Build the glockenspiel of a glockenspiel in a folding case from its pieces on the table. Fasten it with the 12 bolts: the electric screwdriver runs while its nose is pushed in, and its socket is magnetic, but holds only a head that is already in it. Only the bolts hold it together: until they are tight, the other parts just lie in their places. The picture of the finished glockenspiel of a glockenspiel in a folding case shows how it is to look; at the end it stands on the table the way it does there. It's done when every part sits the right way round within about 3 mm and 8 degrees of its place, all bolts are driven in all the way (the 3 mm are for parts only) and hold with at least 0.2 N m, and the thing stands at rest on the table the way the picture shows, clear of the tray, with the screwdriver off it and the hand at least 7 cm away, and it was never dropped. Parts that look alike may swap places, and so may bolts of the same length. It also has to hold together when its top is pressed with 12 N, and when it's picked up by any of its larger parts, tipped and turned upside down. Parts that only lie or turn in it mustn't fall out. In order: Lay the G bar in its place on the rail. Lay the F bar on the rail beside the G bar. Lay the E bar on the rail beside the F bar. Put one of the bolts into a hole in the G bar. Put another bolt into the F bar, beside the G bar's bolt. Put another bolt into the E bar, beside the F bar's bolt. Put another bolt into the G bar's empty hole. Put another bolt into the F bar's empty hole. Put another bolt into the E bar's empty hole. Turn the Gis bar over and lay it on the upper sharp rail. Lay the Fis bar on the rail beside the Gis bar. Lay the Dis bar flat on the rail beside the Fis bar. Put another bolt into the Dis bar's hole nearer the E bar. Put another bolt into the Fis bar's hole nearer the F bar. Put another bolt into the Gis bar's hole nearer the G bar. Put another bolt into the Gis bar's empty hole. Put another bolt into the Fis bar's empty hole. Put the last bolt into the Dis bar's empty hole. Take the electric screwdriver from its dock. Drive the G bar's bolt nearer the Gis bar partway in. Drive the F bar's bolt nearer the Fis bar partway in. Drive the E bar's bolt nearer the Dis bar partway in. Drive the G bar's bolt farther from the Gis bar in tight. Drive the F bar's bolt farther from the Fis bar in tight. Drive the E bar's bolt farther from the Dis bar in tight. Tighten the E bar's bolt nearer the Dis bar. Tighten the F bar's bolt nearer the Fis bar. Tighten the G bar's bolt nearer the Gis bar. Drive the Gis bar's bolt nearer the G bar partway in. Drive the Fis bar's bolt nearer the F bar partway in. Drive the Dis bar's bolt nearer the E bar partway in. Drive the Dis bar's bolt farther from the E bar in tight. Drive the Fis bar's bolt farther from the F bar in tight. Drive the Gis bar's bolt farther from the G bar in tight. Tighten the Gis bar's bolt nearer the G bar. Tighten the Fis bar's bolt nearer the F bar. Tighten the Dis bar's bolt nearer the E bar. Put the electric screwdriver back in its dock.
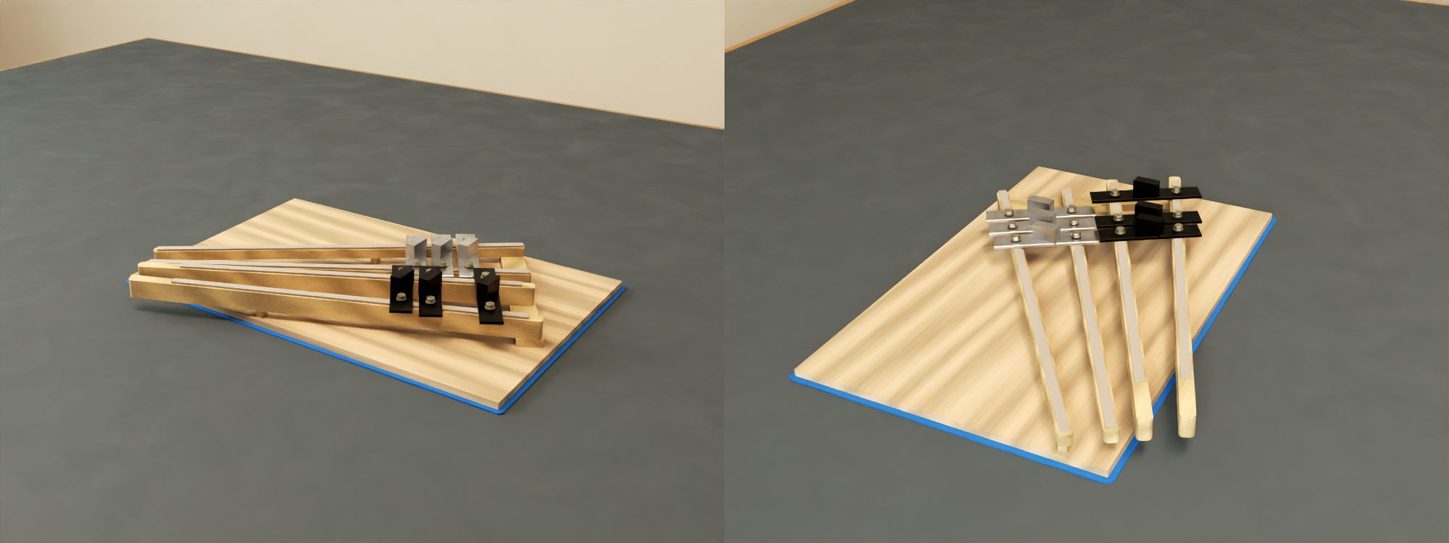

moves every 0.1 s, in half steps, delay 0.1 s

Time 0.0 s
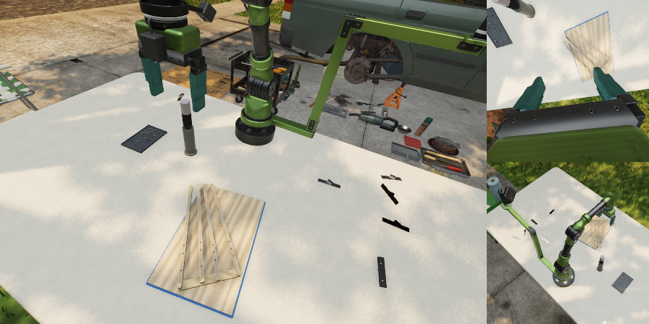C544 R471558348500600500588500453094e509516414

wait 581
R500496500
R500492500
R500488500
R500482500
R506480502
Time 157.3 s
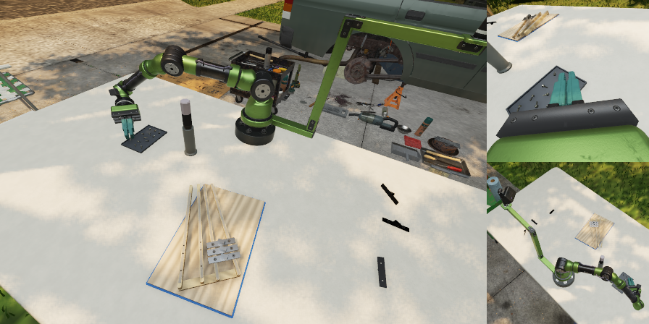C544 R404633411532537413406499465006e448571439

R531454471507498508500
R539448460510496513500
R548444451510494516500
R551442448512492517500
R552442447513492515500
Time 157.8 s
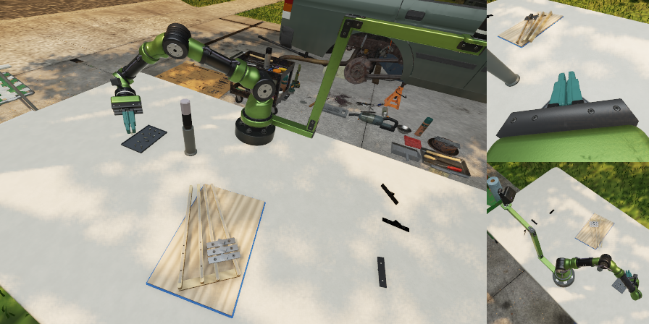C544 R413620402530546416408492462006e456551427

R552440447513492515500
R552440444514492518500
R552440444514492518500
R553442445515492517500
R554446448515490517500
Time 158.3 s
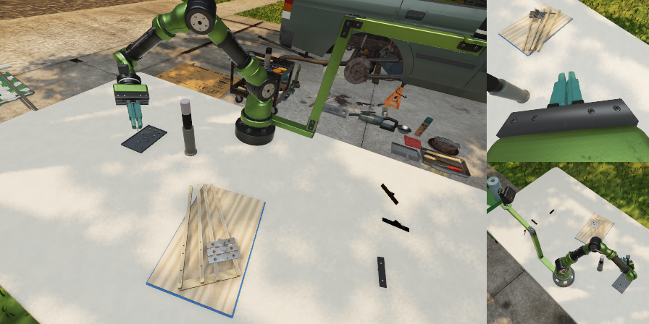C544 R427604387526561425413482455006e478530415

R555450446516490518500
R557458443518490519500
R558472442518488519500
R560490440518486519500
R562506437520486520500
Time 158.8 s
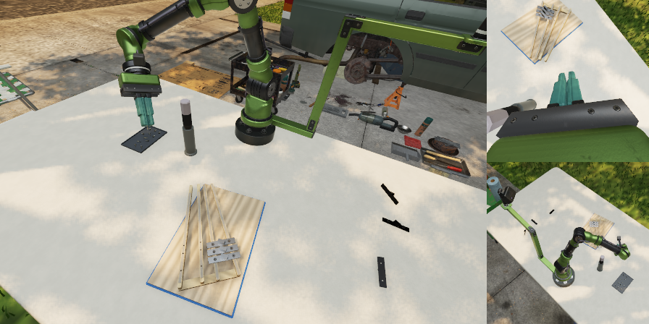C544 R443592372521576439421476443006e502518414

R561518438520486520500
R560526440519486518500
R557532443519486518500
R556538445518486516500
R556540445519486515500
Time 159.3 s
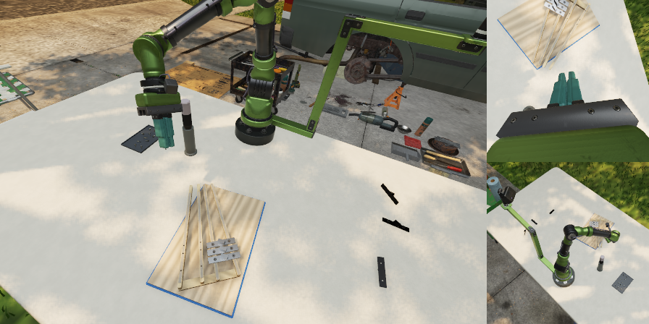C544 R459597355513589456435474429006e514515415

R554538444519486515500
R556538442520484513500
R558540442520484513500
R560542440520486513500
R561542438519486512500
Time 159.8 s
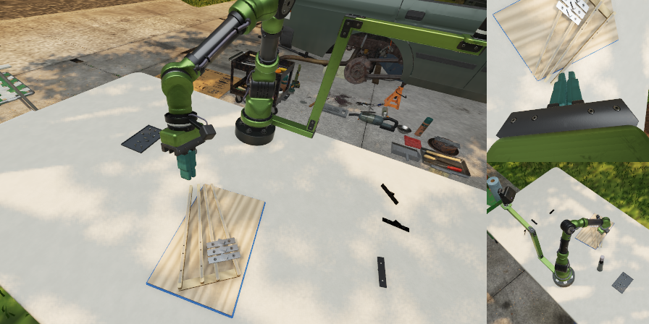C544 R475608340505597475449481416006e521519404

R562544437520484510500
R562544437520486510500
R561542438518486509500
R558540439517486508500
R548538449512490507500
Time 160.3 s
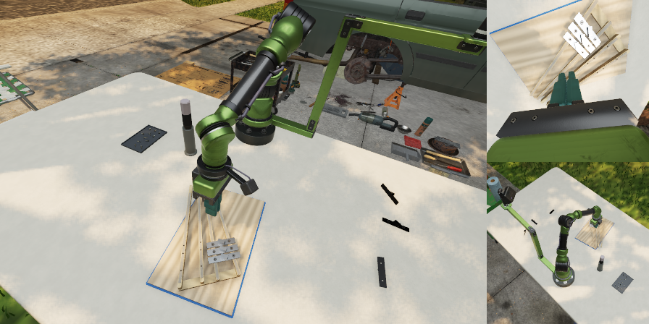C544 R492620323496600494462493408006e531531387

R540534462509492505500
R526528477506494502500
R513522487503496502500
R504516495
R500510500
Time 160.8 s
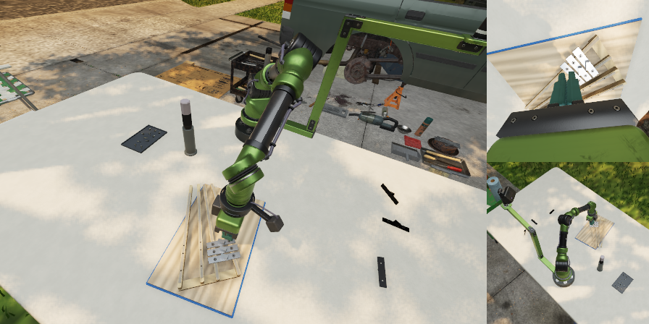C544 R501629313492600502469500405006e535542378

hold
R500500500
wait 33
R503502500
R507502498
R510506497
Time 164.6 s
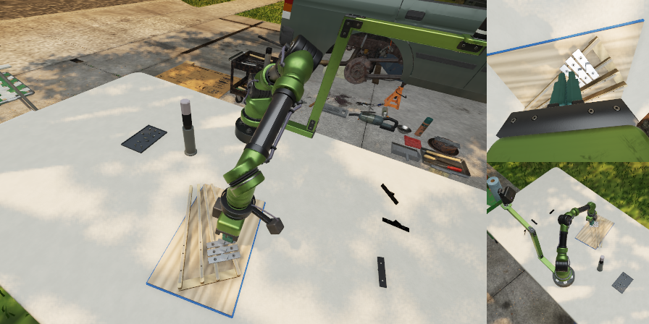C544 R501630313492600502469500405006e535542377

R511508496
R510510497
R508510499
R504512501
R502510501
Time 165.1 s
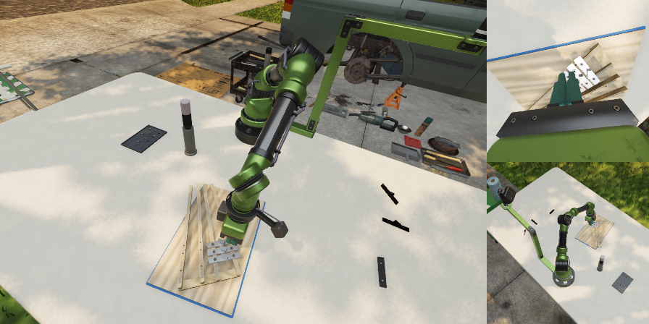C544 R503632313492600502469499405006e536544377

R500508500
R498506499
R498506499
R500504500
R500504500
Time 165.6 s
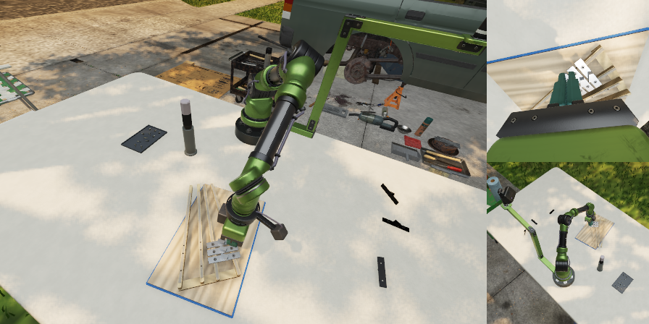C544 R503634313492600502469500405006e536545376

hold
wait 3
Re490498500
hold
hold
hold
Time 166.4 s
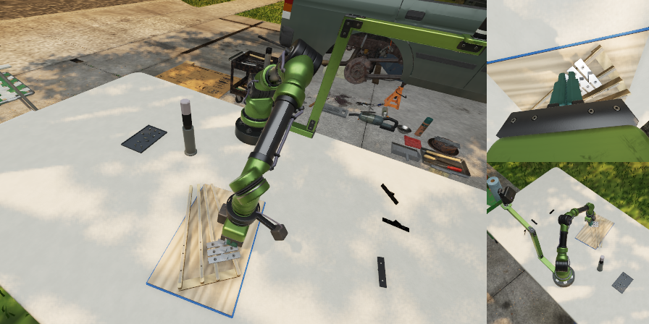C544 R503634312492600502469500405006e535544376

hold
R500502500
R500500500
R500498500
R499496502
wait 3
R500502500
R502504501
R502506501
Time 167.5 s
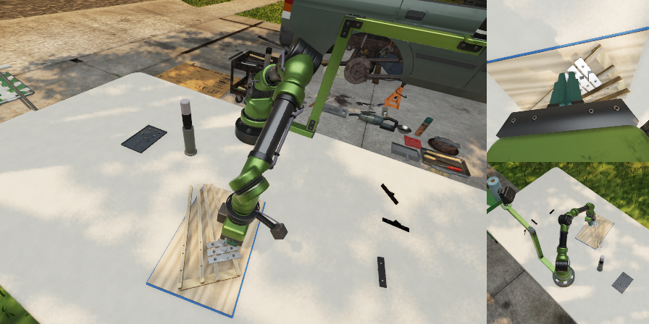C544 R503634313492600502469500405006e535544376

hold
hold
hold
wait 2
Re490498500
hold
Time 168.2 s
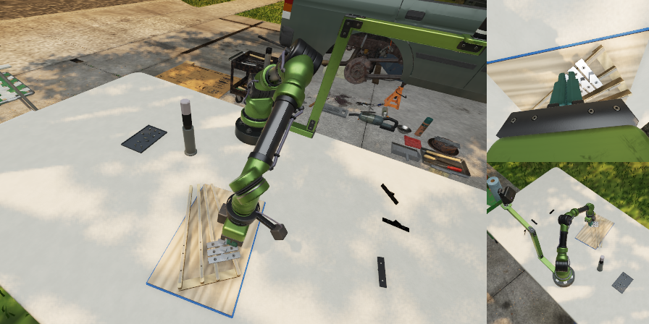C544 R503635313492600502469500405006e535544376

hold
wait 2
R500502500
R500504500
R500504500
R500504500
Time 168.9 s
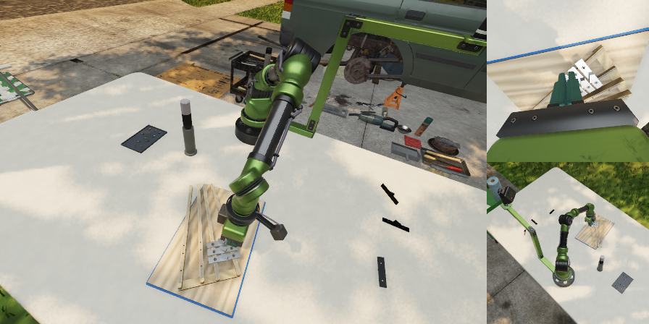C544 R503635313492600502469500405006e534544376

R500504500
R500504500
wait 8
R500502500500500500514
R500502500500500500504
hold
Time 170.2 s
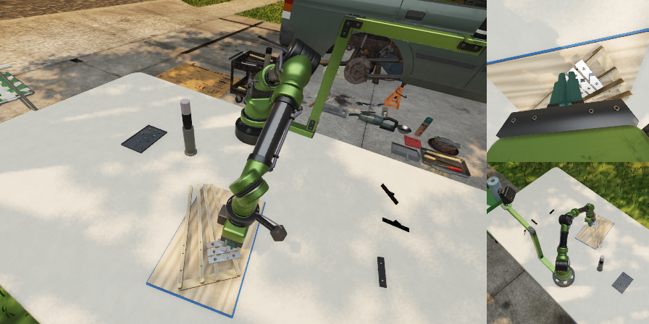C544 R503636313492600502469499405006e534544376

hold
hold
hold
hold
hold
hold
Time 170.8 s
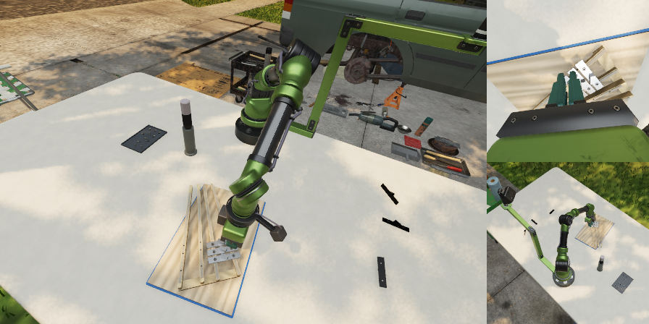C544 R503636313492600502469500405010e534544376

hold
hold
hold
Re492498501
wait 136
R500498500
R500494500
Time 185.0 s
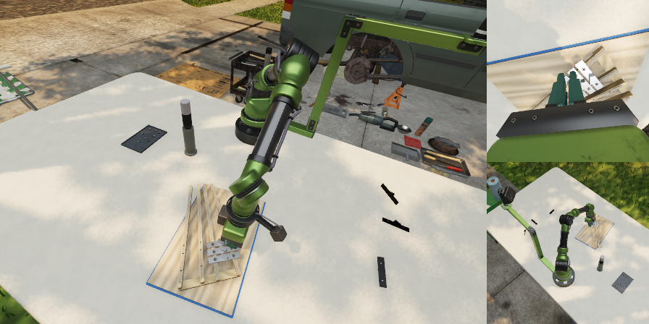C544 R503636313492600502469500405010e533544376

R500490500
R500486500
R499480502
R496476505500500500503
R489474514
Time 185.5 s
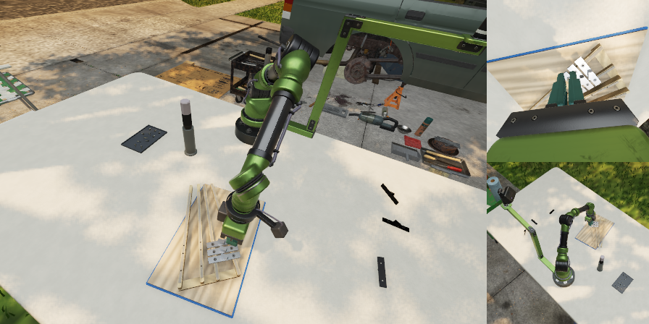C544 R503632313492600502469499405010e533542377

R479472524501496498500
R468472538501494498500
R456470549501494498500
R450470557501494498500
R445470564500492500500
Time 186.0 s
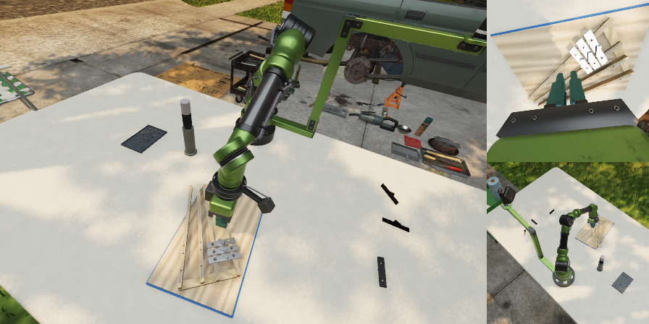C544 R495624323493600502473500404013e530534383

R443472567500490500500
R443472567501490498500
R443472567503490500500
R443474567503490500500
R444474565501490498500
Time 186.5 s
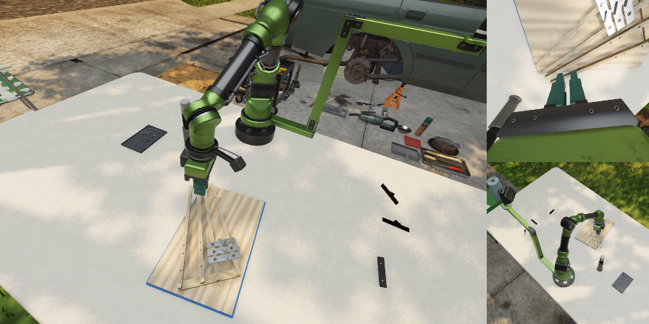C544 R479616341493600502482501402013e523524395

R445474564501490498500
R445474564501490498500
R445472564501488498500
R447472565501488498500
R444472565501488498500
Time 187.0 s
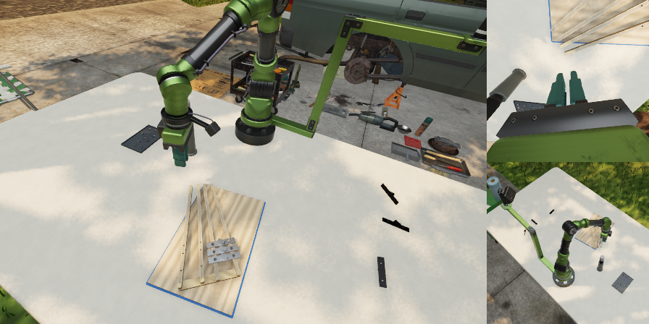C544 R464609358495600502493501400013e517518406

R443476567501488498500
R440480567501488498500
R441486566500488497500
R441490566498488499500
R443498567500488500500
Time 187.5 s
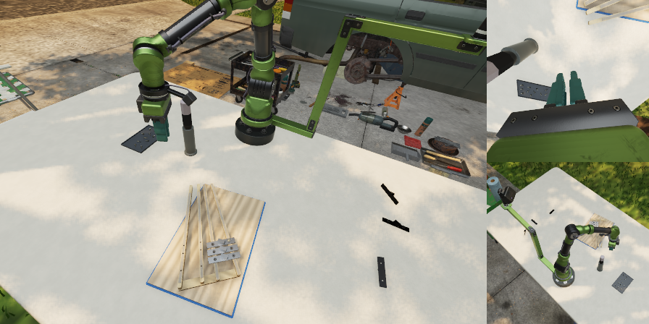C544 R448604377497600501504501400013e511516413

R443504567501486498500
R441508568501486498500
R439510572501488498500
R439512572500488500500
R440514570500488500500
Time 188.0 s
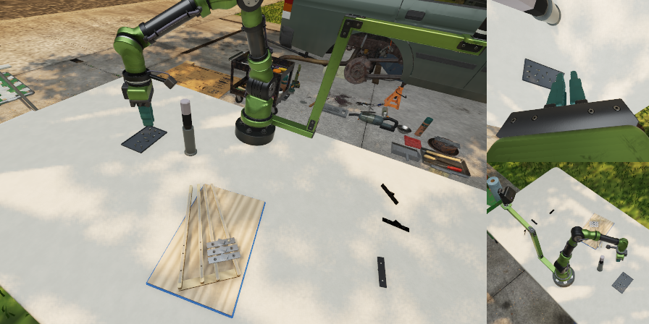C544 R432605396498600501516501401013e503517414

R445524564500488500500
R451536556500490500500
R456552549500492500500
R461566543500494500500
R470574535500494500500
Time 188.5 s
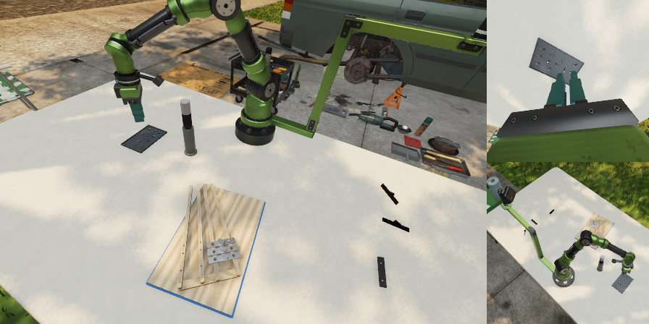C544 R418615412499600500526501403013e490523414

R474576530500496500500e451536487
R480566522500496500500
R485550516
R491532508
R496518505
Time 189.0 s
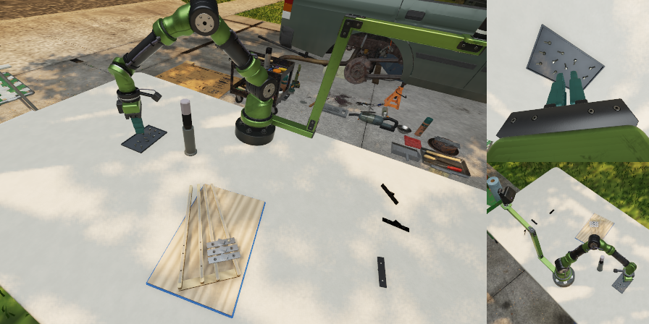C544 R412633418500600500529500404013e477532412

R500508500
R500504500
hold
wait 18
R504504501
R509510502
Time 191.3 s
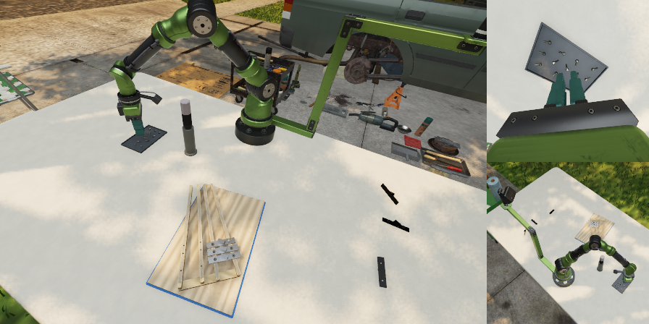C544 R412634418500600500529500404013e476533412

R510516503
R510518503
R509520502
R506518502
R503516502
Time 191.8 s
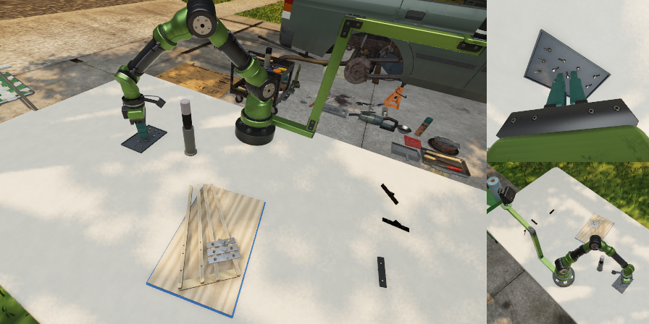C544 R415638419500600500529500404013e476533411

R502514501
R500508500
R500502500500500500487
hold
hold
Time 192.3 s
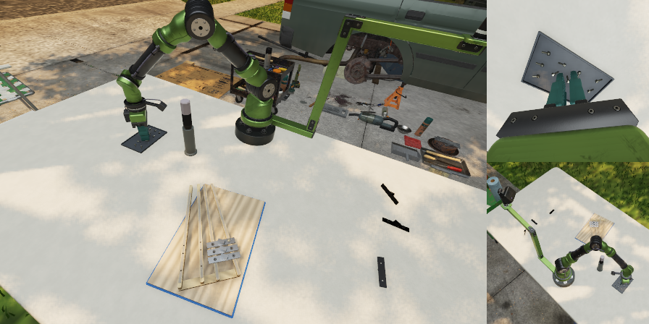C544 R415641419500600500529500404013e475534411

hold
hold
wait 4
Re496494522
hold
hold
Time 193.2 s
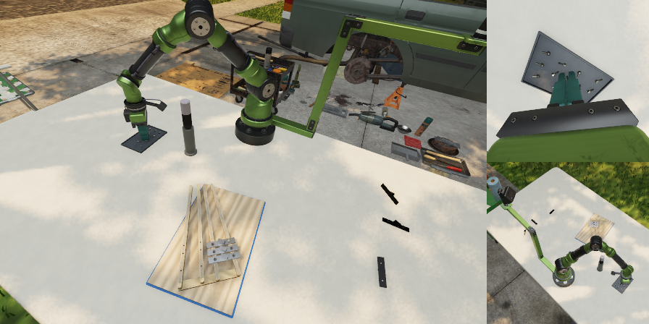C544 R415641419500600500529501404006e474534413

hold
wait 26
R500498500
R500492500
R500488500
R500482500
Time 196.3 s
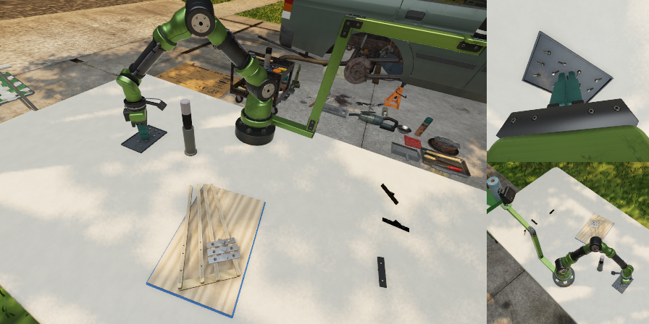C544 R415640419499600500529500404006e474533414

R501476498
R503466492
R507452488500502500500
R509438482500506500500
R513426477501508498500
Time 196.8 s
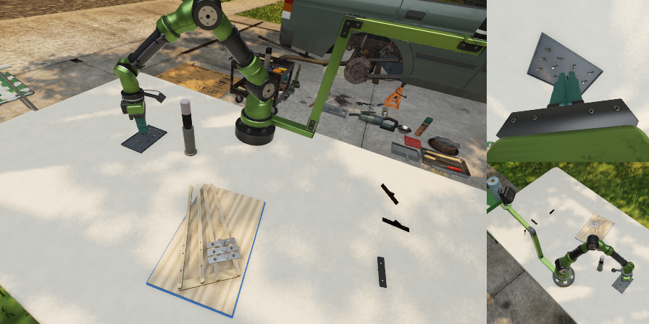C544 R416630417499600500528501404006e479529415

R517420472501510498500
R519422466500510500500
R523432457500512500500
R529450447498516499500
R535470439498520499500
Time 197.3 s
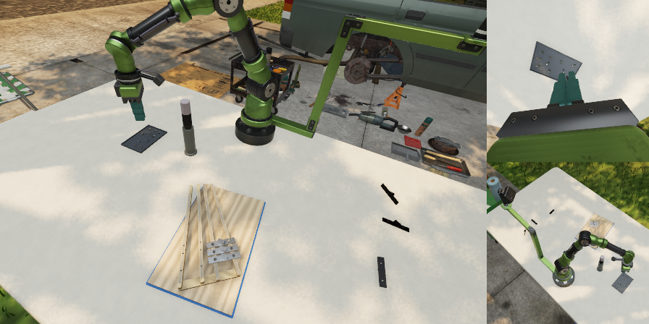C544 R421610408499600501518501402006e491522415

R539486431501522498500
R541498425501524498500
R542508421500526500500
R542516421500526500500
R542524421500524500500
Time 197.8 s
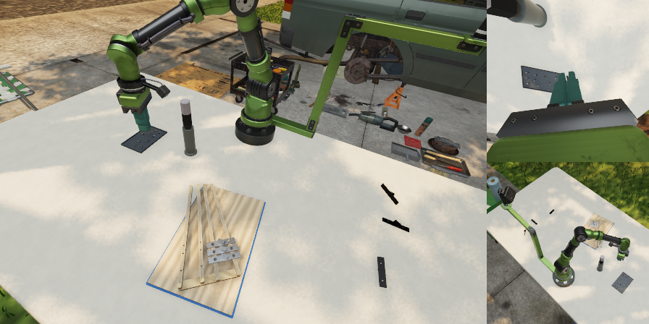C544 R432609388500600501495501400006e499520411

R542530421497524500500
R542536421497524500500
R540538422500524500500
R542538424500524500500
R542538424500522500500
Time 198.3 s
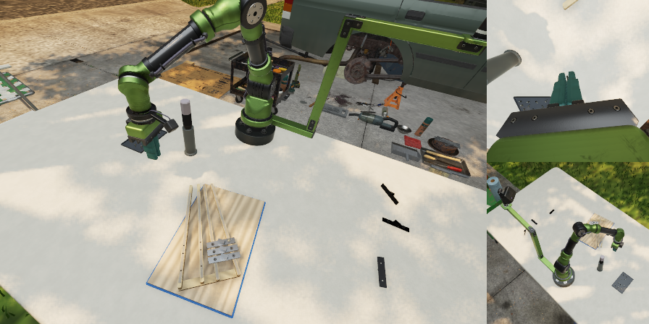C544 R444618366500600501473501404006e503524401

R541536425500520500500
R540536427498520499500
R538538428497520500500
R537538430499518502500
R535538433500518500500
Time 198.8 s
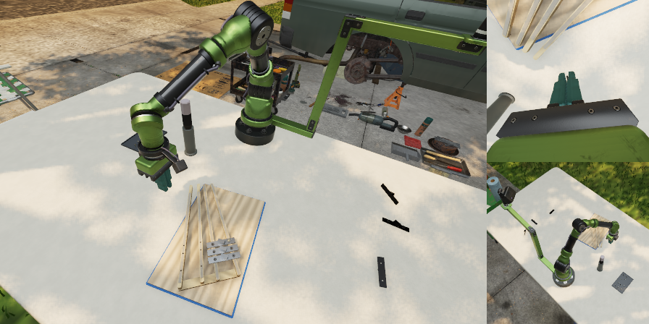C544 R455628346500600501454501411006e507531389

R531538441500516500500
R525536451500512500500
R520532465497508500500
R510528480
R503522492500502500500
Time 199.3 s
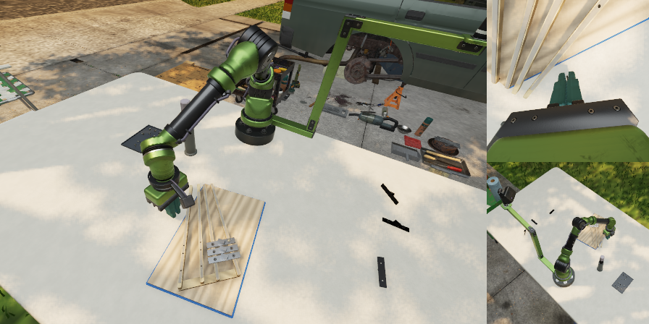C544 R462638333500600500444500417006e510540379

R501514498
R500508500
hold
hold
hold
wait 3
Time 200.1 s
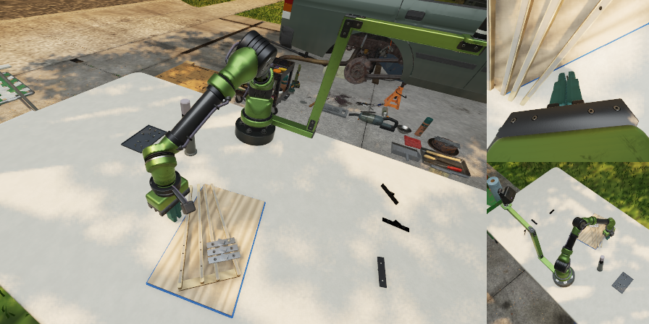C544 R462641332500600501444501417006e510542378

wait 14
R500504500
R500508500
hold
R500502500
hold
hold
hold
hold
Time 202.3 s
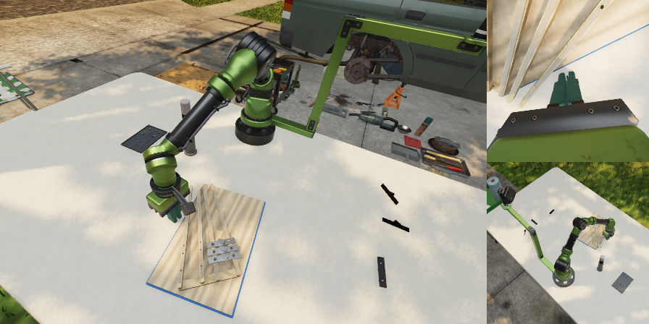C544 R462642332500600501444501417006e510543377

hold
hold
hold
R500500500500500500515
R500500500500500500509
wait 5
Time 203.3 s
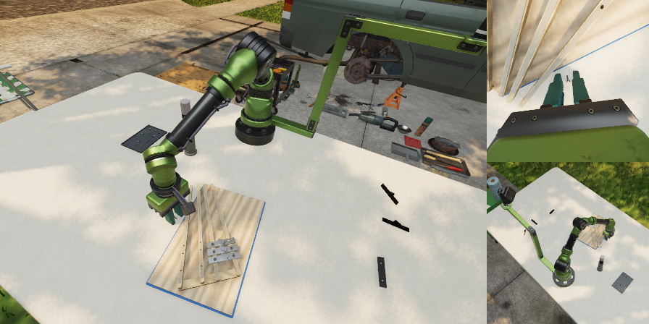C544 R462642332500600501444501417021e510543377

hold
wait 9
R500498500
R500496500
R500494500497500498500
R501492498493500492506
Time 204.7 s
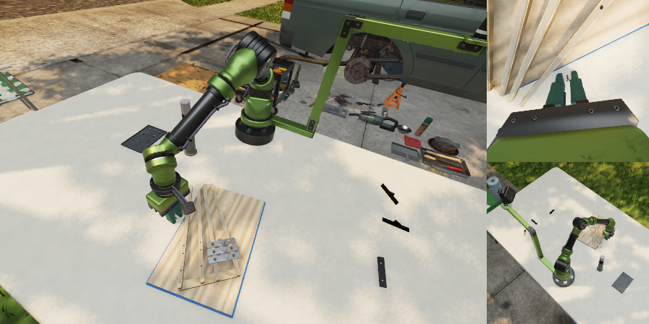C544 R462641332500600500444500417015e510543378

R501490498490500484500
R501490498484500475500
R500492500479498466500
R501494498474498459500
R501494498472498455500
